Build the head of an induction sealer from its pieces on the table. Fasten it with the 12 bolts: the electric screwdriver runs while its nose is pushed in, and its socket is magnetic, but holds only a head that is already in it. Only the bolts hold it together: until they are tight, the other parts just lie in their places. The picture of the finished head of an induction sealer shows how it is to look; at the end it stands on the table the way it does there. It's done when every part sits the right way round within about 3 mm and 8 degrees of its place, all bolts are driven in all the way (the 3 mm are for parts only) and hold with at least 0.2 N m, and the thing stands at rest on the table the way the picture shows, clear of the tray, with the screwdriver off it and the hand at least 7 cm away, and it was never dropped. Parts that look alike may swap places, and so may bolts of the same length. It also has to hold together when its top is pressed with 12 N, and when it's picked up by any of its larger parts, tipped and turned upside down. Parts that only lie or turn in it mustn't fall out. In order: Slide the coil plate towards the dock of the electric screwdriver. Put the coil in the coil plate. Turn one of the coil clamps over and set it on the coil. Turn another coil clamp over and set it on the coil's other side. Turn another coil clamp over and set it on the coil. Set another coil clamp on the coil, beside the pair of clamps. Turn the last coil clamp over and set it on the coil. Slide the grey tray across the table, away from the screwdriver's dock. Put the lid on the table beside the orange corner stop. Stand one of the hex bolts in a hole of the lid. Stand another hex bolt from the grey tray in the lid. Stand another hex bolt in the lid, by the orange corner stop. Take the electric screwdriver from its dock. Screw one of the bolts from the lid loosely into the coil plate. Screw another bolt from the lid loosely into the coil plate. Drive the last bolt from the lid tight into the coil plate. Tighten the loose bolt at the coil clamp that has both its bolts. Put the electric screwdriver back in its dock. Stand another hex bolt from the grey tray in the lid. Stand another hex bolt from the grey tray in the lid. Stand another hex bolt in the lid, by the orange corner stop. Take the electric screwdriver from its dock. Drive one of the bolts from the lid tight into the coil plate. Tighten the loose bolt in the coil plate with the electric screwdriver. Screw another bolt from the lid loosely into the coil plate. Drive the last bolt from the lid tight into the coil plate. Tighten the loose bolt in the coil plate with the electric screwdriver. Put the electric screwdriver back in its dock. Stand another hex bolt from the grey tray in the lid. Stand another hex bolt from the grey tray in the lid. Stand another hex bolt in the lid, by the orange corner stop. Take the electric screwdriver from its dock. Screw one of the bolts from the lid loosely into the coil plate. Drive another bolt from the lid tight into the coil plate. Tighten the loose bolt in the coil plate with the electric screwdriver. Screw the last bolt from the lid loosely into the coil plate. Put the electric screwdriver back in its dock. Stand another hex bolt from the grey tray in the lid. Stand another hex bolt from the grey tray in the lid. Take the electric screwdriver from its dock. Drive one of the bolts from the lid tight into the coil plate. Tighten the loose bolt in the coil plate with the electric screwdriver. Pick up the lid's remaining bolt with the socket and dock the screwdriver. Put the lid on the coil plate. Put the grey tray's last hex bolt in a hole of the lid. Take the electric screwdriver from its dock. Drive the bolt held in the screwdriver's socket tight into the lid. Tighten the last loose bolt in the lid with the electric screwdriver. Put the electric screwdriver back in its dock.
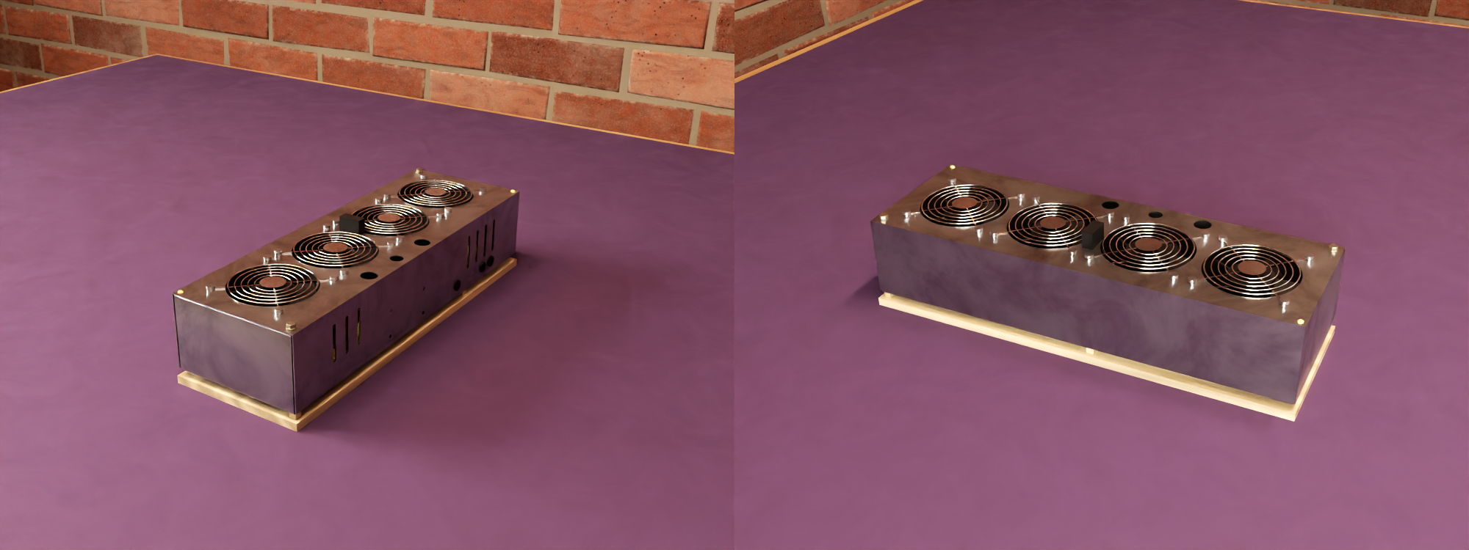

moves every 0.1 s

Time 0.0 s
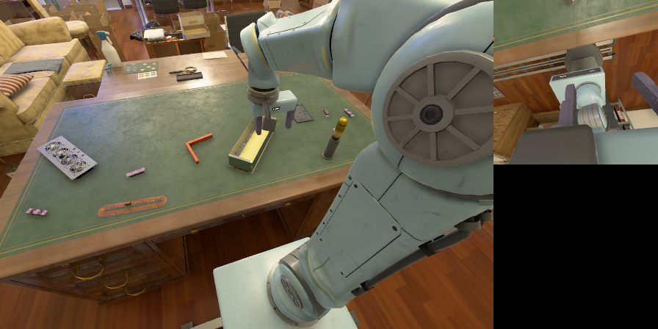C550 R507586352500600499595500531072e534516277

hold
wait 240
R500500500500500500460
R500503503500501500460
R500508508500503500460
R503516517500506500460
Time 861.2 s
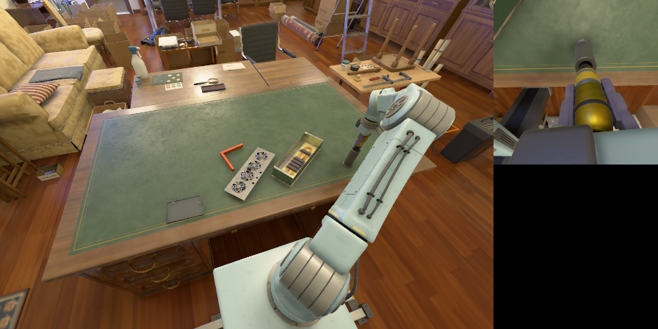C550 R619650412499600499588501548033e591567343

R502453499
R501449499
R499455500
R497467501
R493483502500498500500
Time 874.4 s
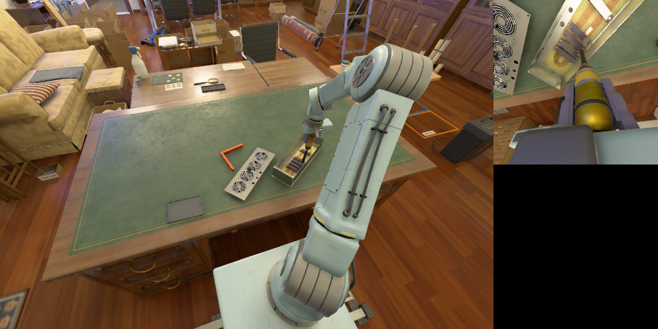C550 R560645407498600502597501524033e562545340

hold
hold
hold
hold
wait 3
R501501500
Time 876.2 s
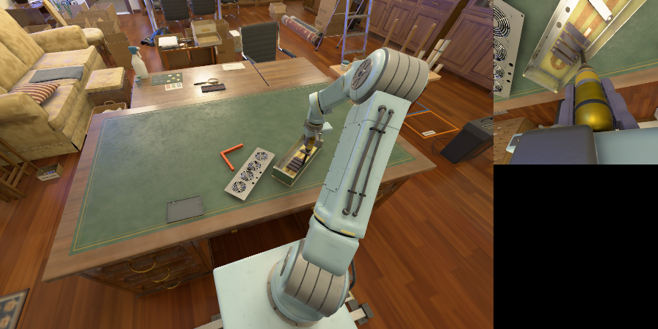C550 R561650407499600502597501524033e563547343

hold
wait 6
R500498499
hold
R500498499
R499500499
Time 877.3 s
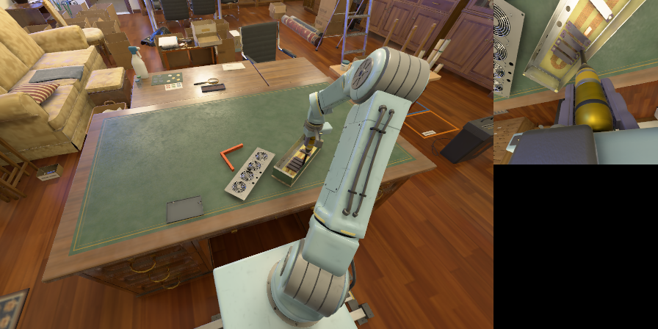C550 R561649406498600502597501524033e563547342

R499501499
hold
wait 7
R501498500
R502498501
R502498502
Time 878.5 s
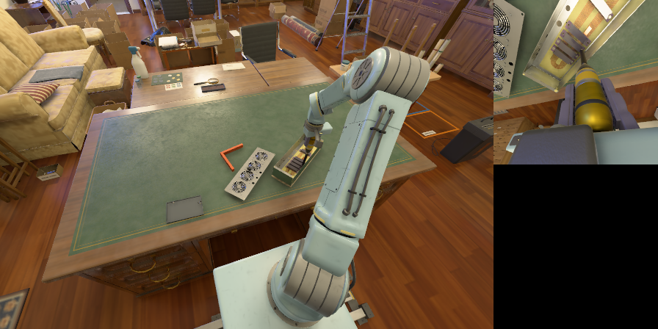C550 R561649406498600502597501524033e563546342

R501500501
R500501500
hold
hold
hold
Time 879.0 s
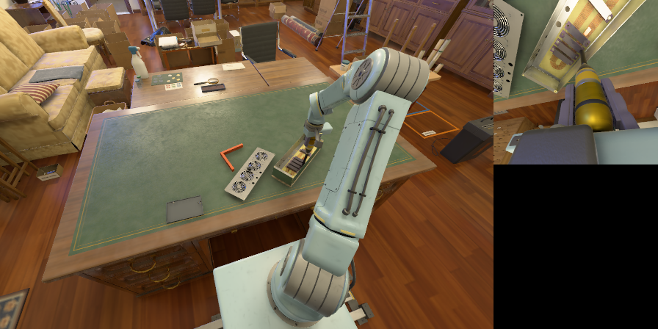C550 R562650406498600501597501524033e563547342

hold
hold
hold
hold
R500500500
R500501500
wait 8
R500500500
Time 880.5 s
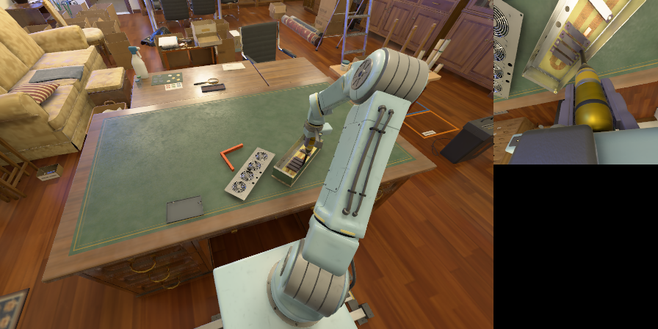C550 R562650407498600502597501524033e563547343

R500501500
R499502501
R499503501
R499503500
R499504500
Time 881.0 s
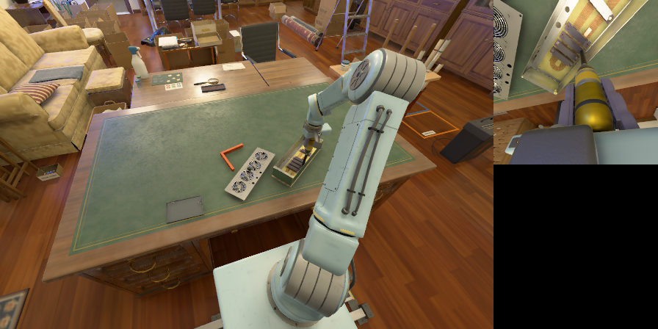C550 R561651407499600502597501524033e563548343

R500505499
hold
hold
hold
hold
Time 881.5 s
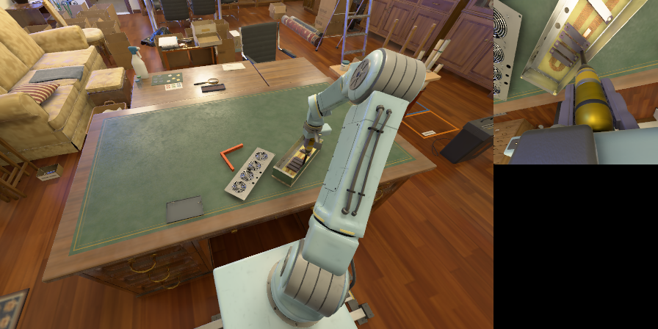C550 R562651407500600502597500524033e563547343

hold
R499504499
hold
hold
hold
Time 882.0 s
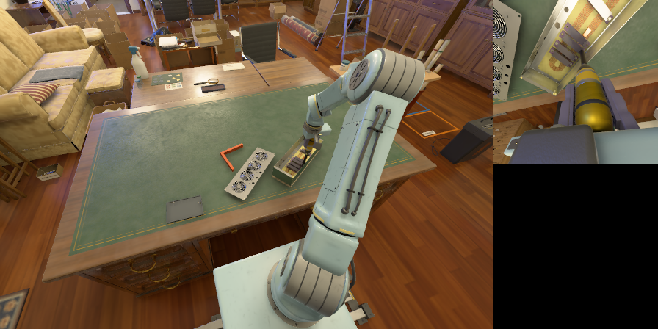C550 R561652407500600502597500524033e563548343

hold
hold
hold
hold
hold
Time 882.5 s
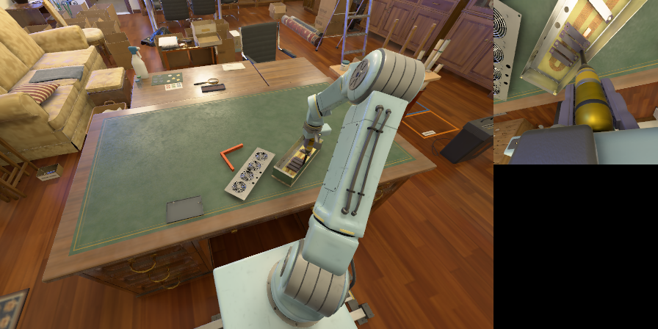C550 R561652407500600502597500524033e563548344

hold
R498503499
hold
R497502499
hold
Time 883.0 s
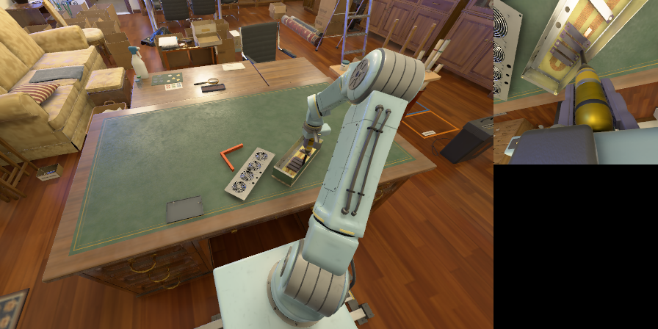C550 R561651407500600502597500524033e562547343

hold
R499502499500500501500
hold
R500502499
R500503500
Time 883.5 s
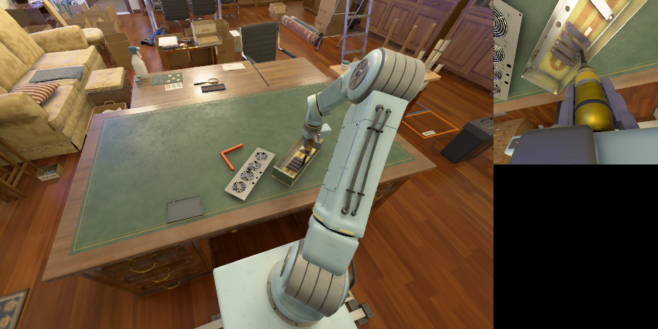C550 R561651406500600502597500524033e562547343

hold
R500502500
hold
R499502500
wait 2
R500502499
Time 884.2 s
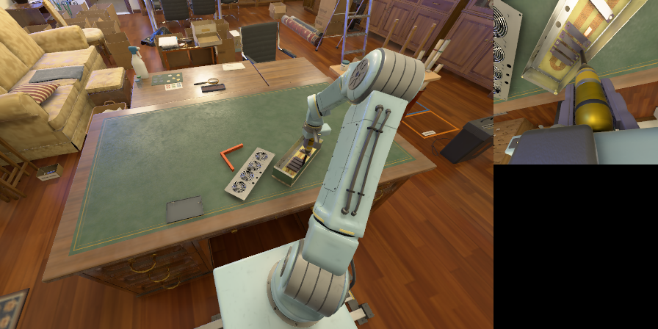C550 R561651407500600502597500524033e562547343

hold
hold
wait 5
R499504500
hold
hold
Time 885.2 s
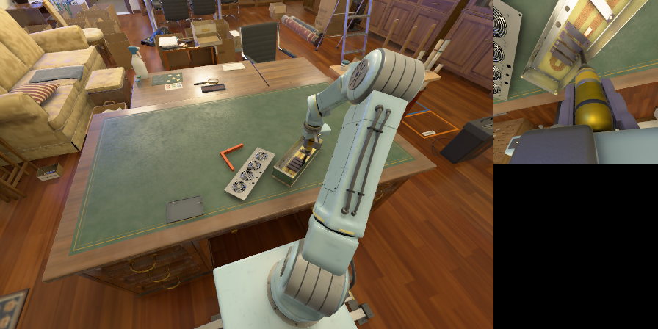C550 R561652406500600502597500524033e562547343

R498503499
R499503499
R499503499
hold
hold
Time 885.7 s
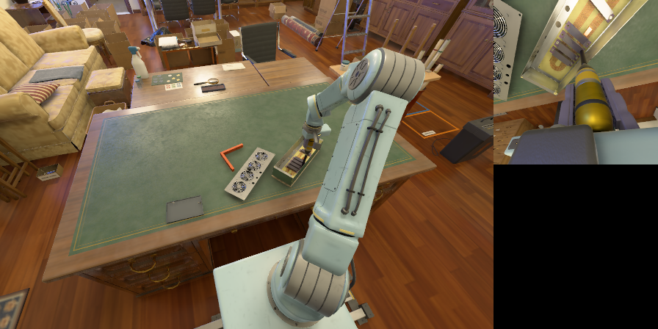C550 R561652406500600502597500524033e562547343

hold
hold
R499503500
hold
hold
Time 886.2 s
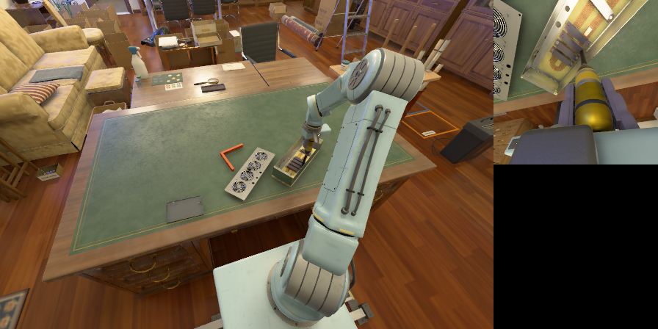C550 R561652406500600502597500524033e562547343

R499503500
hold
hold
hold
hold
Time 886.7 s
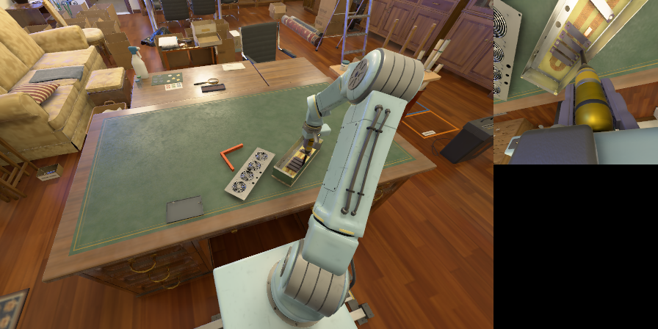C550 R561652407500600502597500524033e562547344

hold
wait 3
R500501500
R501497500
R502495500
R502493500
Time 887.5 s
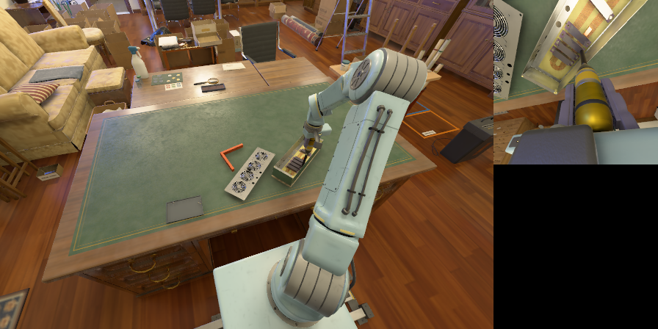C550 R561651406499600501597501524033e563547343

R501493500
hold
hold
R500499500
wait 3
R500496500
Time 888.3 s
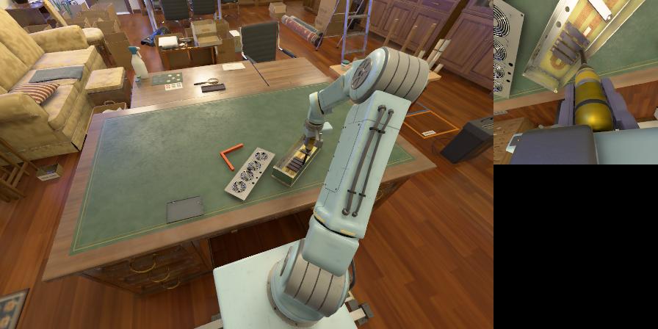C550 R562649406499600502597501524033e563547342

R500489500
R500479499
R500471498
R499472498
R498480498
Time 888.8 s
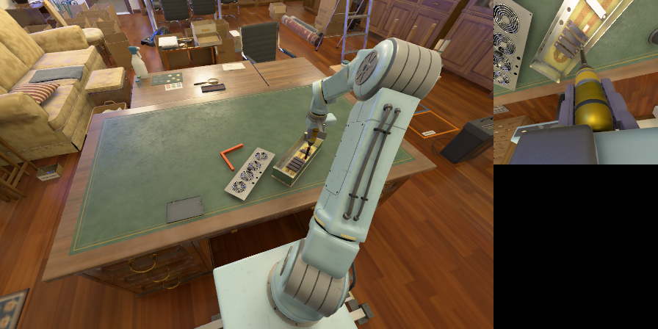C550 R561637406499600502597501524033e561541337

R492486495
R482487489
R469489482e487485486
R460491477
R456494472
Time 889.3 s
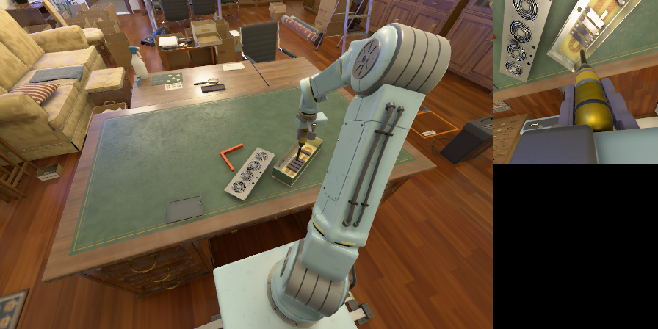C550 R547632397499600502597501524033e555535330

R455495470
R455496469
R455498471
R456500472
R457499471499500499500
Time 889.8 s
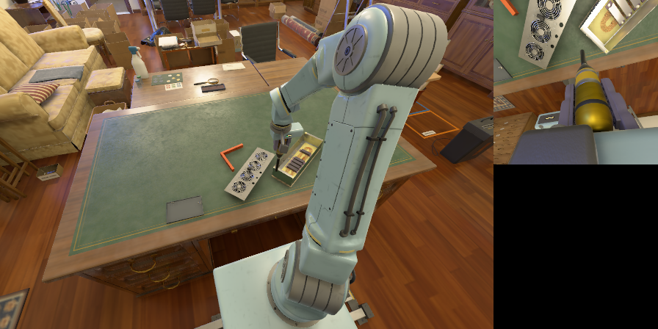C550 R525631382499600502597500524033e542527321

R457499471
R456500473
R457503474
R460505474
R464512475
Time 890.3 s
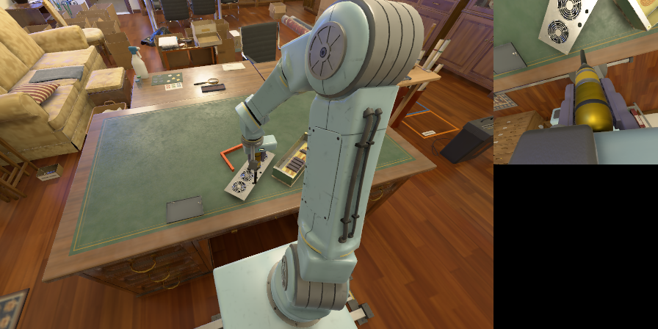C550 R500633366500600501597499524033e531524316

R470522480e486506511
R479525486
R487521491
R493513493
R497505497
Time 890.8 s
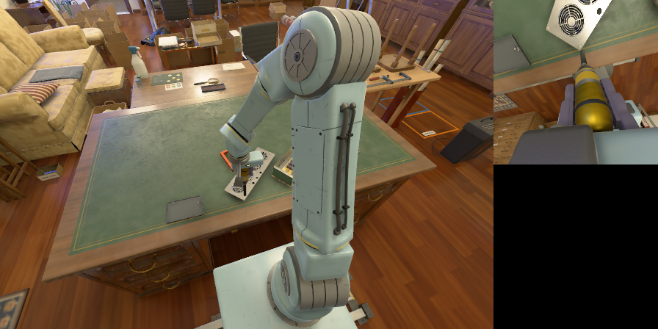C550 R491644359500600501597499524033e525527322

hold
hold
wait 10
R499503500
R496509501
R495512501
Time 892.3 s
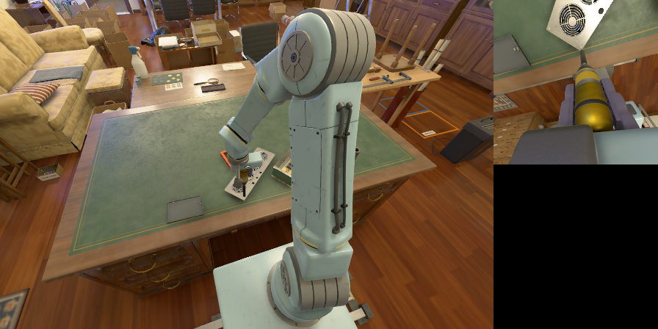C550 R490646360500600501597499524033e523529324

R496511501
R498509500
R499507501
R500504501
hold
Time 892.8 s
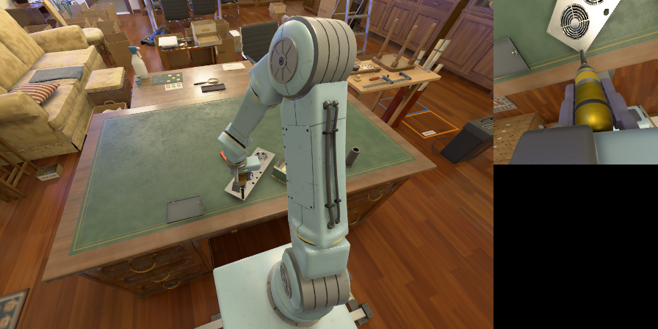C550 R489650360501600501597499524033e521531328

hold
hold
R500500500
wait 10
R501501498
R501501497
R501501500
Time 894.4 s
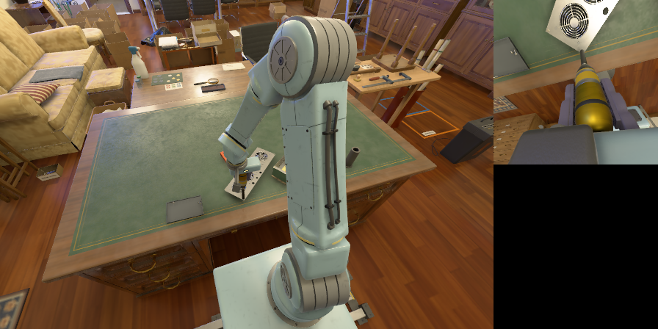C550 R490650360501600502597499524033e521531327

R500501504
R502501501
R502501497
R502501499
R500501504
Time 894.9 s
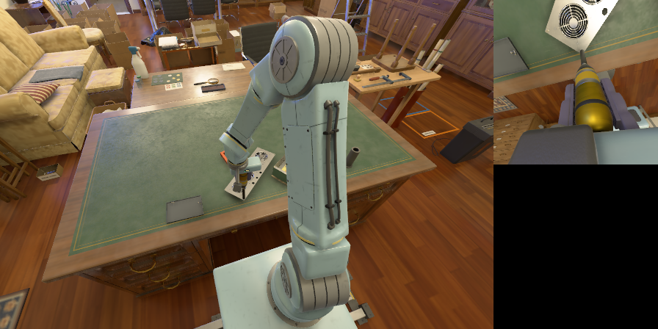C550 R490651360500600501597499524033e521531327

R500501503
R499500499
hold
hold
hold
hold
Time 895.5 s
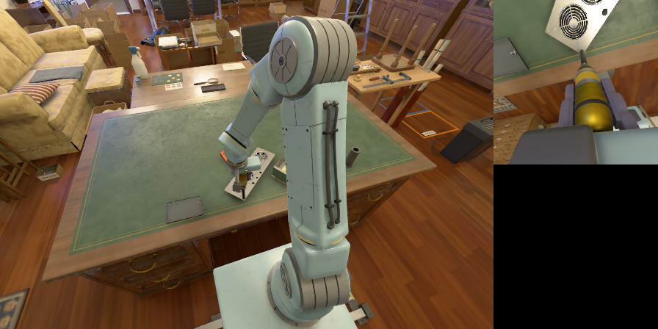C550 R490651360501600501597499524033e521531328

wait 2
R500501500
R499503500
R499504500
hold
R500503500
hold
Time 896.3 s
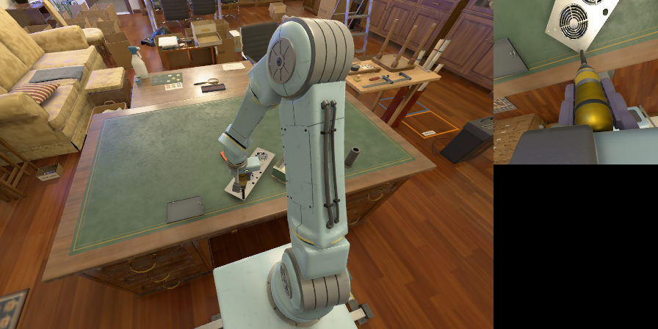C550 R490651360501600501597499524033e520531328

R500500500
R499496500
R499493499
R500489500
R501486499
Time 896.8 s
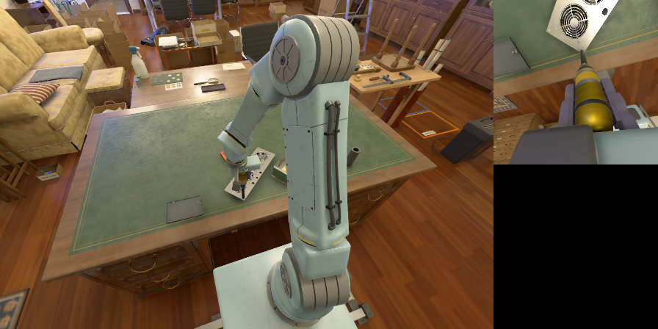C550 R490649360501600501597499524033e521530326

R501485500
R501487500
R500493500
hold
hold
hold
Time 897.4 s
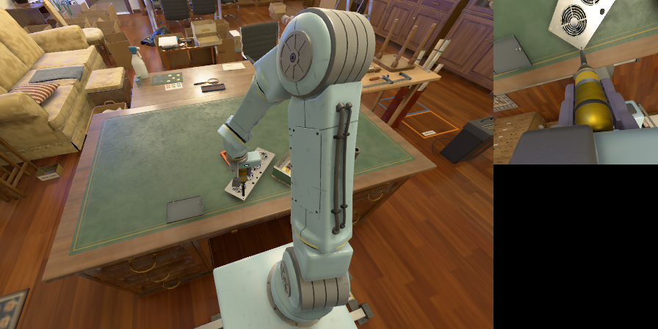C550 R490644360500600501597499524033e523528323

hold
hold
hold
hold
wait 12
R501496501
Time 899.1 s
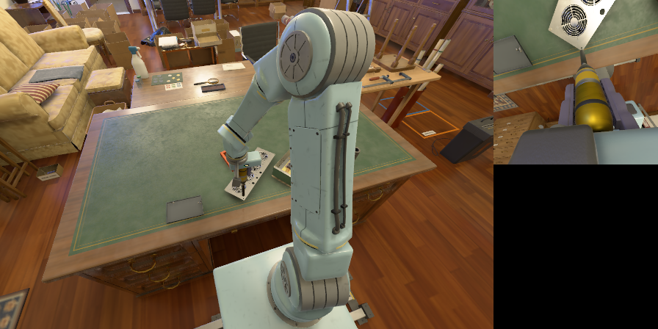C550 R490644360500600501597499524033e523528323

R503489503
R508481508
R515473514
R522474521
R528483528
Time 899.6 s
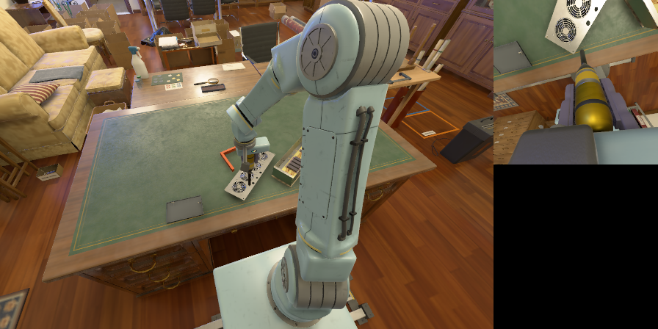C550 R496634366500600501597499524033e529525318

R532492533
R536497535e520508516
R539499535
R540500536
R537500536500500499500
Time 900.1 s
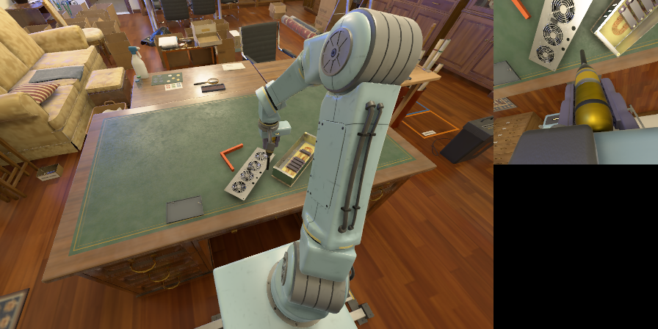C550 R517632387500600501597500524033e539529325

R536501536
R537502537
R538502535
R539501534
R540500534
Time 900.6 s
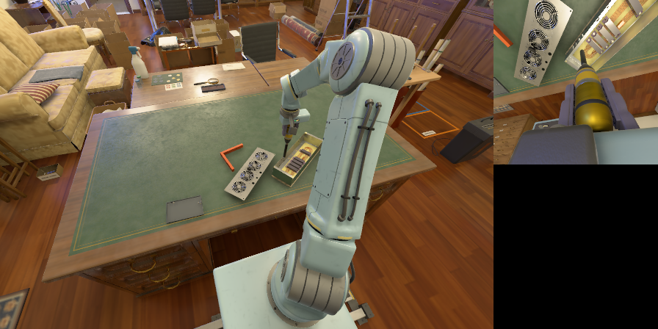C550 R538633406500600500597499524033e548537337

R536500531
R528500525
R518502517
R508506508
R502513503
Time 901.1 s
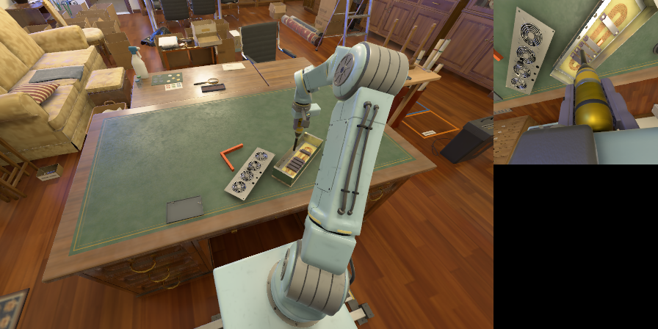C550 R548635416500600501597500524033e554545344

R500522500e506510509
R500526500
R501521499
R500512499
hold
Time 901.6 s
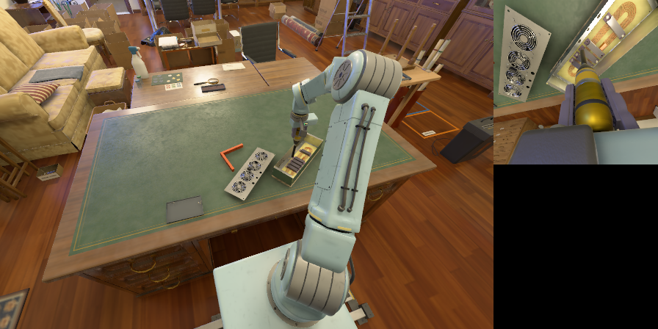C550 R549646416500600501597499524033e556550348

R500500500
hold
hold
hold
hold
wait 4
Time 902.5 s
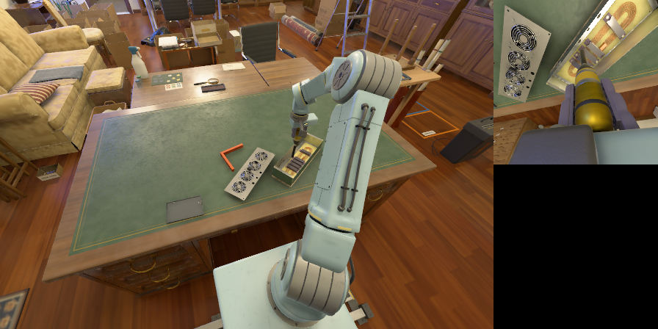C550 R549646416500600501597499524033e556550348

hold
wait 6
R500500500
R500503500
R500505500
R500506500
